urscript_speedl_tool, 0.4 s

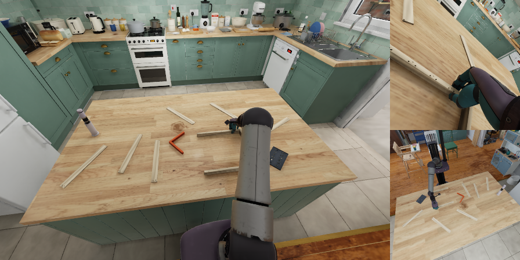R 258 759 745, 0 100 0, -15 0 99, 6, tips 15 35 124, 20 56 126, 4 57 125, -12 57 122, -28 55 110. Base. Camera 783, 0 71 70, 100 0 0

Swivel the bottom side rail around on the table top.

speedl(in_tool([-0.057, -0.035, 0.000, 0.00, 0.00, 0.44]), a=5)
rq_move(255)
set_thumb([0.000, 0.000, 0.000])
set_index([0.000, 0.000, 0.000])
set_middle([0.000, 0.000, 0.000])
set_ring([0.000, 0.000, 0.000])
set_little([0.000, 0.000, 0.000])
set_base([0.000, 0.000, 0.000])
